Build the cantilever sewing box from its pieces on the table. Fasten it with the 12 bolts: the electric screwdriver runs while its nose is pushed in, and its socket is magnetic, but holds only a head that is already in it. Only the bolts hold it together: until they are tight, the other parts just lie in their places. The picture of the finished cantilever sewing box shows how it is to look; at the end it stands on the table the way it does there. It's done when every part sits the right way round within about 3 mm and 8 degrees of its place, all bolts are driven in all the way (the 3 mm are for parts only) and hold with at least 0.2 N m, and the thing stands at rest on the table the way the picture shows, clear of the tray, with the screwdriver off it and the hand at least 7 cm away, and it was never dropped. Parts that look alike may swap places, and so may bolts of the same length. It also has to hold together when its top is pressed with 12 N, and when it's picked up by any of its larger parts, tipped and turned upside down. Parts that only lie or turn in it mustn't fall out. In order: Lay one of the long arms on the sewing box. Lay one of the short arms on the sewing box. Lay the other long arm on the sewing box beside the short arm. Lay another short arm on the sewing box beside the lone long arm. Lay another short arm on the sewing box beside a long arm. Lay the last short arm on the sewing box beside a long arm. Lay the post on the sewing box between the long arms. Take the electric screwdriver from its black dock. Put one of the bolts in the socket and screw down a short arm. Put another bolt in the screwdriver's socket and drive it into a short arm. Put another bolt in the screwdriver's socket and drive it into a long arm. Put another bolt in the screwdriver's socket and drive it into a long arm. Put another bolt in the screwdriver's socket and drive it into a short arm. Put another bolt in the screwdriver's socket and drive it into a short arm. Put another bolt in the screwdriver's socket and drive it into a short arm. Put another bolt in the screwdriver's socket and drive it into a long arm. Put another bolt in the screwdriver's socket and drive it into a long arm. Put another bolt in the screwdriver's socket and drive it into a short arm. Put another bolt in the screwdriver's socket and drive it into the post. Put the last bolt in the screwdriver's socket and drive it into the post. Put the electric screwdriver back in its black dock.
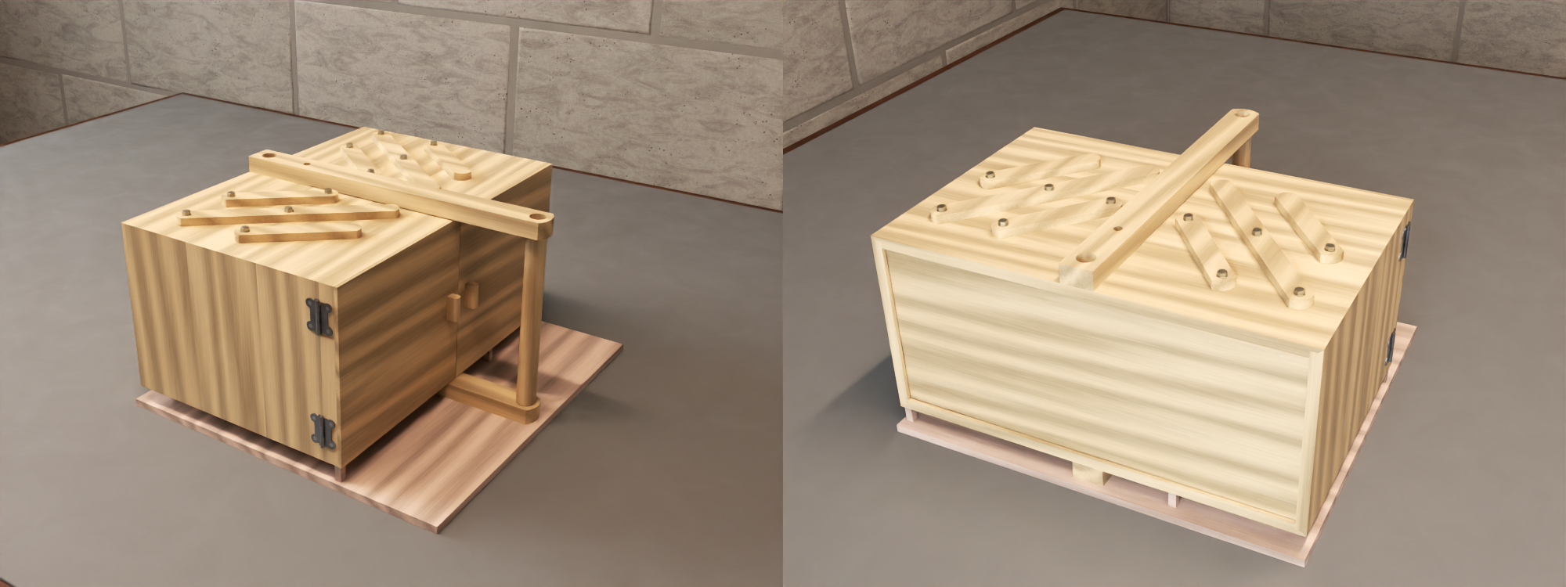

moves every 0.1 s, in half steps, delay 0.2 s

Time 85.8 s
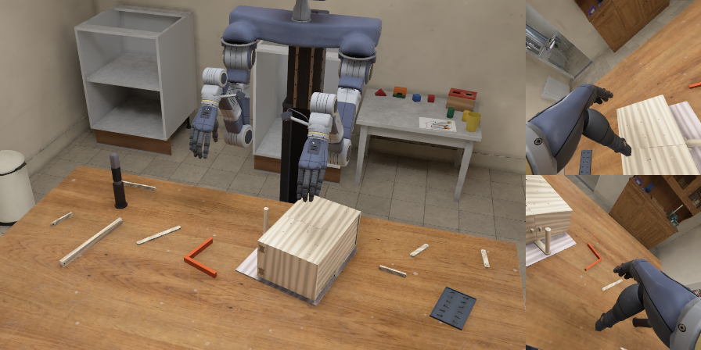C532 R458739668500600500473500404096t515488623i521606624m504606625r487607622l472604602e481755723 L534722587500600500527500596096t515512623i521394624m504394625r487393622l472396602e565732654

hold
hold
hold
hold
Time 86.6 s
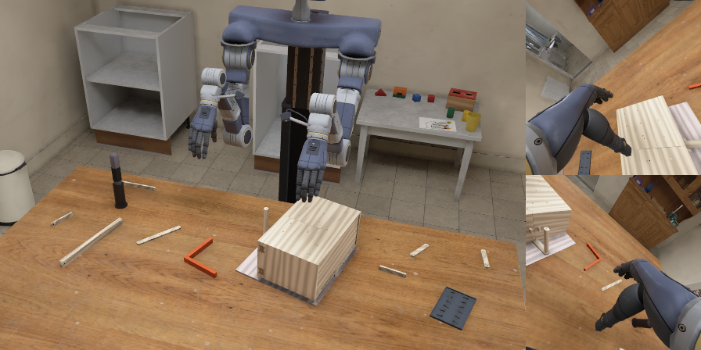C532 R459739668500600500473500404096t515488623i521606624m504606625r487607622l472604602e481755722 L535723586500600500527500596096t515512623i521394624m504394625r487393622l472396602e565732654

hold
hold
hold
Rm500497500
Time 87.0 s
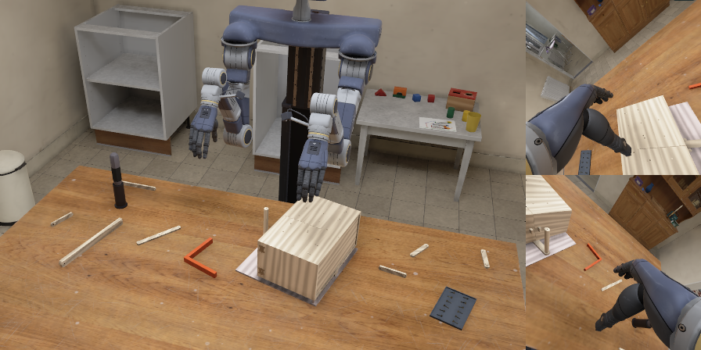C532 R459738668500600500473500404096t515488623i521606624m504606625r487607622l472604602e481755722 L536723586500600500527500596096t515512623i521394624m504394625r487393622l472396602e565732654

Ri498500500m500480498r500487501l500497502
Ri496500500m500453483r500460494l502476507
Ri495500500m502445459r502440468l506444494
Rm503462455r503451451l507440465
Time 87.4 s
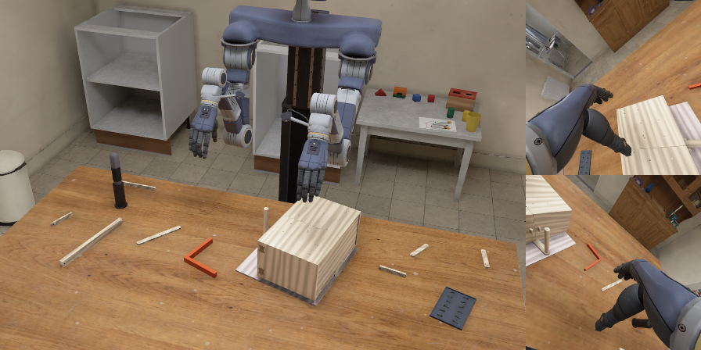C532 R459738668500600500473500404090t515488623i519605624m504581621r487588622l472597606e481755722 L536723586500600500527500596096t515512623i521394624m504394625r487393622l472396602e565732654

Ri498500500m502486469r503477455l504464454
Rl501493468
Rm500500496r500500492l500501486
Rr500500497
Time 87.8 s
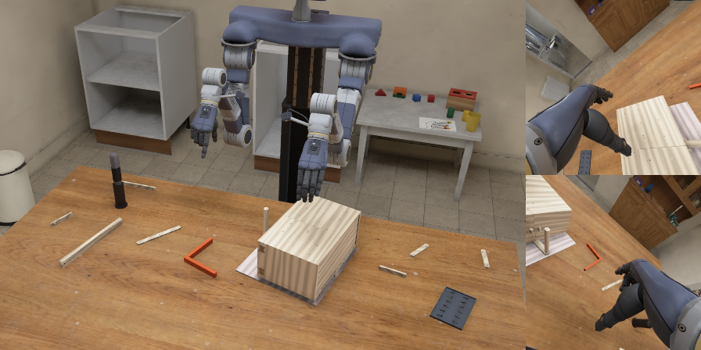C532 R459738668500600500473500404072t515488623i515605624m506544576r490540569l478538565e481755722 L536723586500600500527500596096t515512623i521394624m504394625r487393622l472396602e565732654

hold
hold
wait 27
R497496502e483500503
R491496505498500501500e465500511
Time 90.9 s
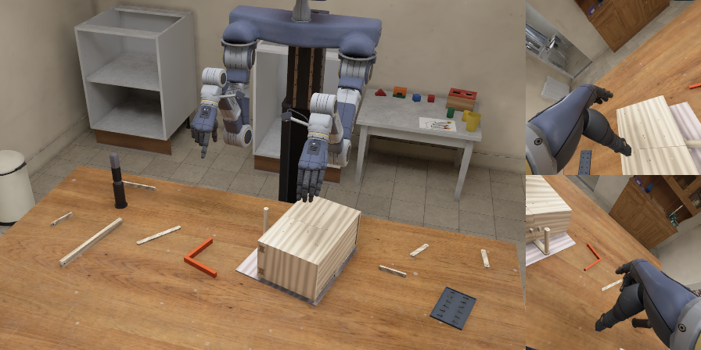C532 R459738668500600500473500404072t515488623i515606624m506544575r490540566l479539560e481755722 L536723586500600500527500596096t515512623i521394624m504394625r487393622l472396602e565732654

R487498510500500500500t500505501i500496501e460500519
R482498513t500512501i500489501e458498520
R474496515t500513501i500488501e458496520
R471496517t500511498i500487494e462496518
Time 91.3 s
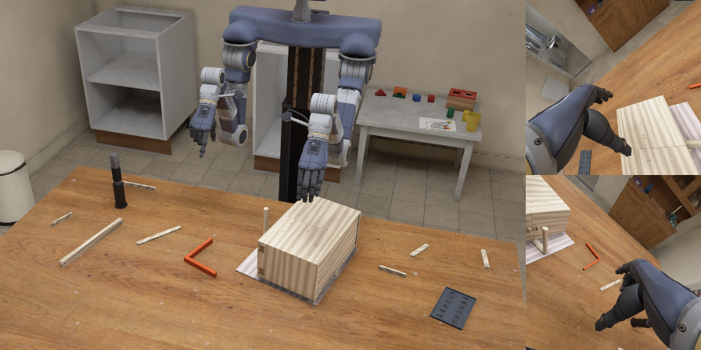C532 R457738669500600500473500404067t515491624i515602625m506544575r490540566l479539560e473754726 L536723586500600500527500596096t515512623i521394624m504394625r487393622l472396602e565732654

R457496522t500510492i500487487e461496520
R439494531499500498500t500513484i500487483e457492525
R425494539t501510485i501489489e461492525
R417500544499500498500t501511490i501494495
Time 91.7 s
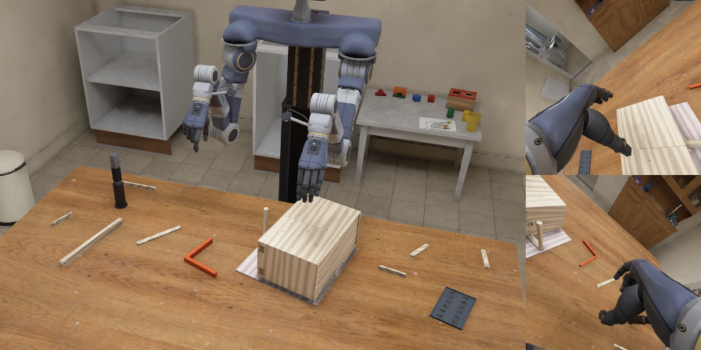C532 R448737673500600500473500404040t516508619i516582616m506544575r490540566l479539560e464753731 L536723586500600500527500596096t515512623i521394624m504394625r487393622l472396602e565732654

R413504546501500497500t500504496
R413506546501500497500t500503499i500497500e471492517
R418510545498502497500t500501499i500497499l500501499
R419514544498502497500t501509498i502490497m500500497r500501498l501501498
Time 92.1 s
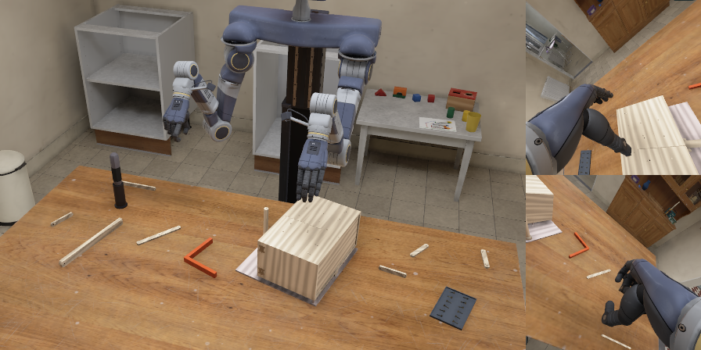C532 R430738682502600499474500404025t516519607i516574608m506544575r490540566l479539560e458752735 L536723587500600500527500596096t515512623i521394624m504394625r487393622l472396602e565732654

R419520544498500497500t501518495i503484493r500500497l501500497
R421528543498500497500t502518494i503484493m500500497r500500497l501500497
R426536543498502497500t500494502i499508504m500500502r500500501l500500501
R429542541498502497500i497514506m500500502l500500502
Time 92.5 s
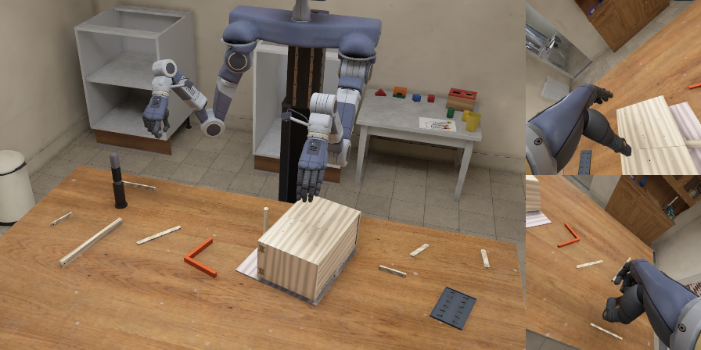C532 R411742692506600497473499404006t517532603i519560603m506544572r490540564l479539558e454750738 L536723587500600500527500596096t515512623i521394624m504394625r487393622l472396602e565732654

R434550538497500495500m500500502
R438558533499500494500m500500501l500500501
R444566530499502494500
R452574525499502494500e494496513
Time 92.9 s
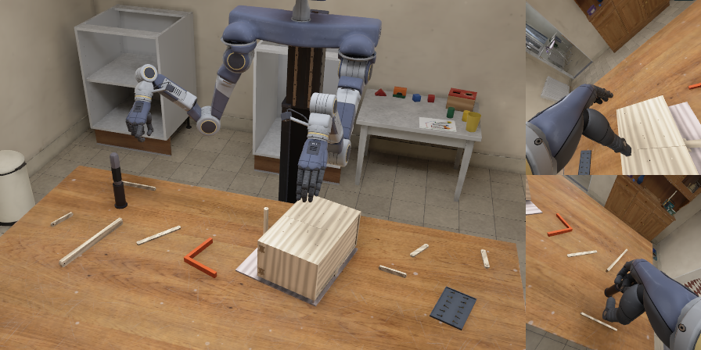C532 R397751699510599495473498404019t517523606i517571607m506544573r490540565l479539559e452749740 L536723587500600500527500596096t515512623i521394624m504394625r487393622l472396602e565732654

R459580521499500494500
R466584517498500492500
R475588512498500492500
R480590509498500492500
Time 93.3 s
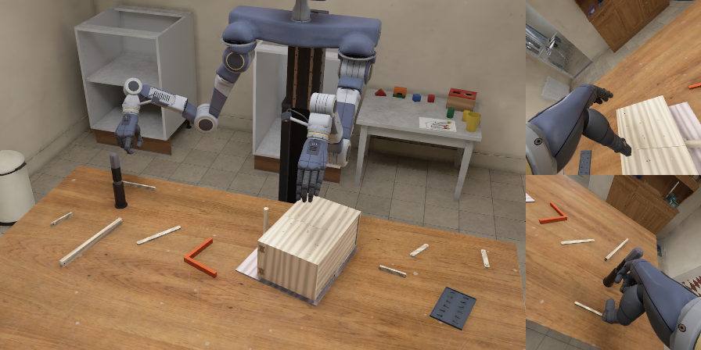C532 R385770705517598494472499404021t517522606i517572607m506544574r490540566l479539559e449747742 L535723587500600500527500596096t515512623i521394624m504394625r487393622l472396602e565732654

R485580506498500492500
R491564505499500494500
R498546504
R499528503499500498500
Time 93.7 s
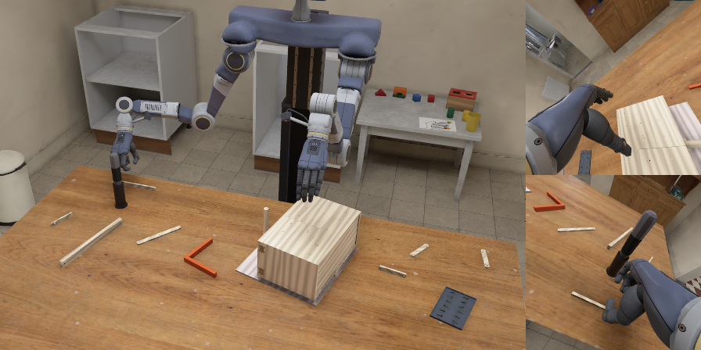C532 R380789707525597492472499404021t517522606i517572607m506544574r490540566l479539559e446746742 L535723586500600500527500596096t515512623i521394624m504394625r487393622l472396602e565732654

R501514502
hold
hold
hold
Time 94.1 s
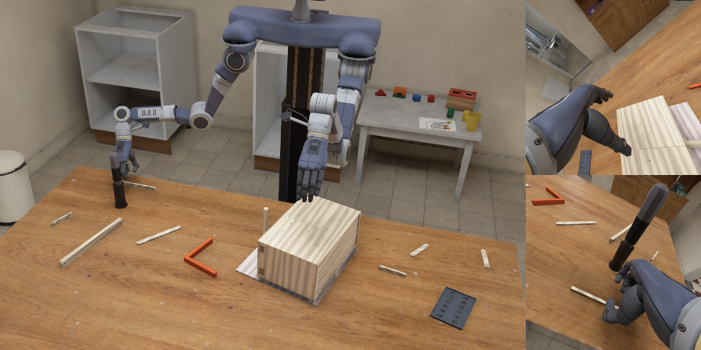C532 R380794707526596491473499404021t517522606i517572607m506544574r490540566l479539559e445745742 L536723586500600500527500596096t515512623i521394624m504394625r487393622l472396602e565732654

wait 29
R503502501
R503512501
R504526502
R505538504
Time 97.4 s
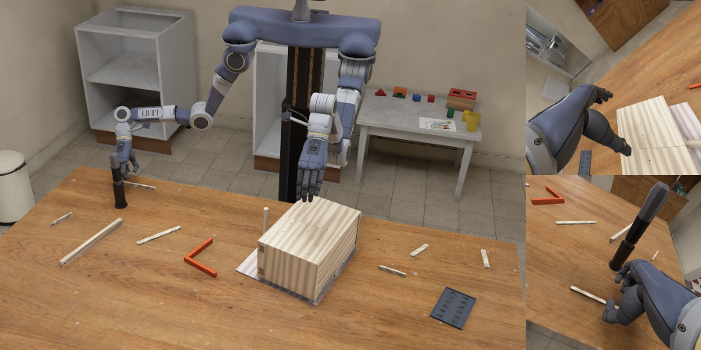C532 R380795707526596492472499404021t517522606i517572607m506544574r490540566l479539559e446746742 L536723587500600500527500596096t515512623i521394624m504394625r487393622l472396602e565732654

R505544504
R502538503
R500526500
R501516497
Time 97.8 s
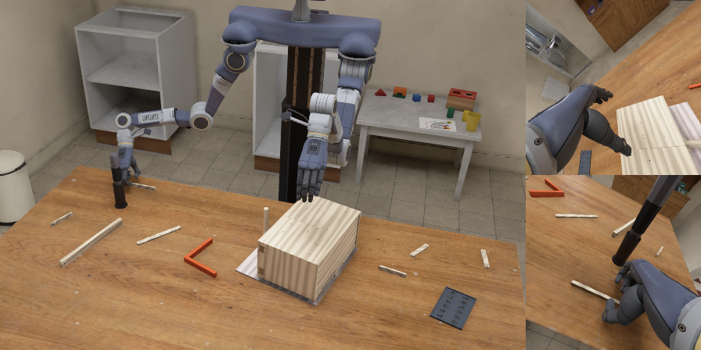C532 R380804708526596491472499404021t517522606i517572607m506544574r490540566l479539559e445745741 L535723587500600500527500596096t515512623i521394624m504394625r487393622l472396602e565732654

R501506495
R500500493
R499496491
R498494492
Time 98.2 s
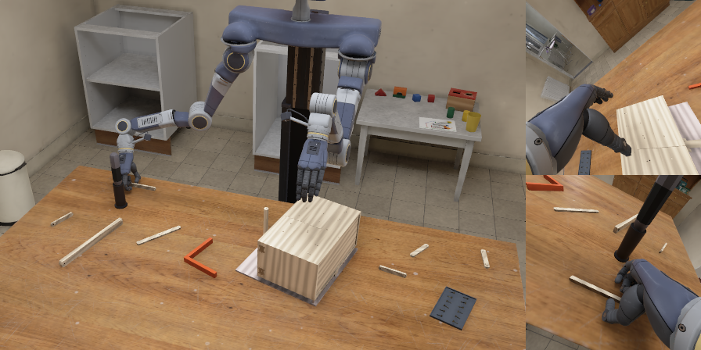C532 R380808706526596492473499404021t517522606i517572607m506544574r490540566l479539559e444745741 L535723586500600500527500596096t515512623i521394624m504394625r487393622l472396602e565732654

R498494492
R499496494500502500500
hold
R502498499
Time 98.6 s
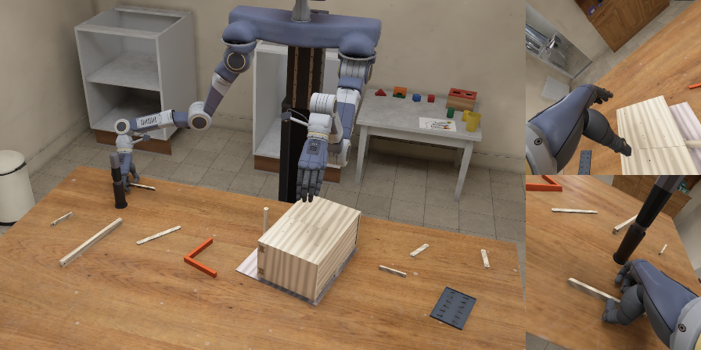C532 R379807705526596492472499404021t517522606i517572607m506544574r490540566l479539559e444745740 L536723586500600500527500596096t515512623i521394624m504394625r487393622l472396602e565732654

hold
hold
hold
hold
